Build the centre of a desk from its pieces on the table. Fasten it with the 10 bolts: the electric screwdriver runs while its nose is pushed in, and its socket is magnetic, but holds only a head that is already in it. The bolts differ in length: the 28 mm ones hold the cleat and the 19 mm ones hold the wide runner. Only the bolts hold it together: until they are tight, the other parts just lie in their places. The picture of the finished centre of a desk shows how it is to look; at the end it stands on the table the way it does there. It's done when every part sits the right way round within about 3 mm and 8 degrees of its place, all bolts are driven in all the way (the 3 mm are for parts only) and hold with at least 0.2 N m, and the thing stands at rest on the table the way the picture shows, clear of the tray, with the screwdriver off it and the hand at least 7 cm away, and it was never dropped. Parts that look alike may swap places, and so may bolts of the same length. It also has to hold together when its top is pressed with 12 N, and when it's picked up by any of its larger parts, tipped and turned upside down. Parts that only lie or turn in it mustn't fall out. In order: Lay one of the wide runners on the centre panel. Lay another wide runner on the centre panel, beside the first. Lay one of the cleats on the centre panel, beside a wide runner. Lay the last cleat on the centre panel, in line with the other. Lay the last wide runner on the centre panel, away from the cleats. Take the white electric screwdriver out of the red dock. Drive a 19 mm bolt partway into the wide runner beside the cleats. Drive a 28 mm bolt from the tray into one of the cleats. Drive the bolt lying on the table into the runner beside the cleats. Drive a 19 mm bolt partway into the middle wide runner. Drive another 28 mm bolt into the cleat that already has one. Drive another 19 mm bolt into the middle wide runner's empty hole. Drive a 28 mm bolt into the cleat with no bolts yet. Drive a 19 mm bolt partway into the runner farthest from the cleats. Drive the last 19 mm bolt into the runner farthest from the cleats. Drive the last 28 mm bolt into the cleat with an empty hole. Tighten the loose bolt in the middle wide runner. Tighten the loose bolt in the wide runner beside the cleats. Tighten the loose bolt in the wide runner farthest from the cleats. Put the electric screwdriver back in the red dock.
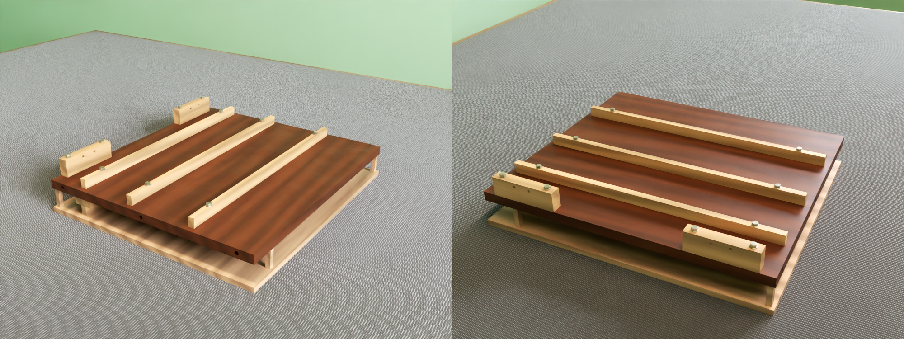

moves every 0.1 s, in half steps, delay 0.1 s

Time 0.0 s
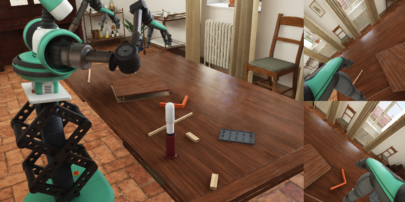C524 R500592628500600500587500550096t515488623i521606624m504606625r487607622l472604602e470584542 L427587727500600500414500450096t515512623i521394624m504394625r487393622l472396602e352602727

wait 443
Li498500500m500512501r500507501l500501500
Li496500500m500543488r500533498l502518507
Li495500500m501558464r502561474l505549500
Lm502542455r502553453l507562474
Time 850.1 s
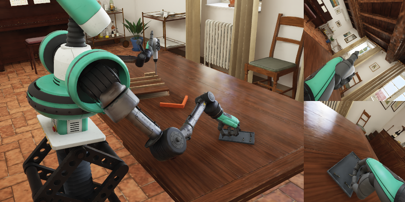C524 R575675533505600500600495494000t518541606i522553607m507544568r490541560l479540555e505635460 L509603700590475534538510408000t568406579i521464578m505471567r489473563l473467569e401605629

Ri500490493r500501499
Rt502511493i500489493r500501499
Ri501489492m500500499r500500499l500501499
Rt503512493i503488492r500500499
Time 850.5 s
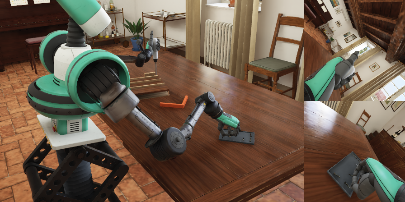C524 R575675533505600500600495494000t517541606i519554608m507544566r490542559l478540554e505635460 L509603700590475534538510408000t568406579i521464578m505471567r489473563l473467569e401605629

Rt503513492i503488491r500500499
Ri503487491m500501499r500501499
Rt503514491r500501499l501500499
Ri503486490m500500499
Rt503515490m500500499r500500499
Ri504485489
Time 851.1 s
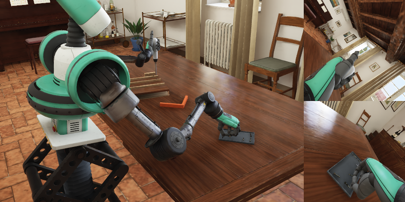C524 R575675533505600500600495494000t517541606i519554608m507545565r490543558l479541552e505635460 L509603700590475534538510408000t568406579i521464578m505471567r489473563l473467569e401605629

Ri503485489m500500499r499500499l500501499
hold
Rr500501499
hold
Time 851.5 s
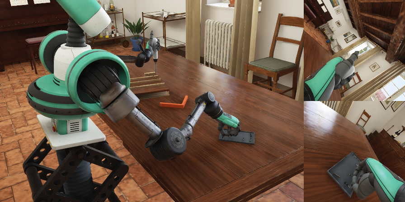C524 R575675533505600500600495494000t518541606i519554608m507545564r490543557l478542551e505635460 L509603700590475534538510408000t568406579i521464578m505471567r489473563l473467569e401605629

hold
Rm500501499
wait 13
R500494500 L505496493
R500488500498498499500 L512494485498502499500
R500480506494496498500 L526488469495506496500
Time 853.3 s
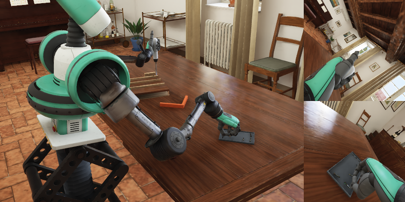C524 R575675533505600500600495494000t518541606i519554608m507546563r490543556l478542551e505635460 L510603699591475534538510408000t568406579i521464578m505471567r489473563l473467569e401605629

R499474515489492494500 L538484452494510494500
R498472525484488492500 L549482433493512491500
R497476531476484489500 L557482425489514488500
R498480535472480488500 L561480418488516487500e532508492
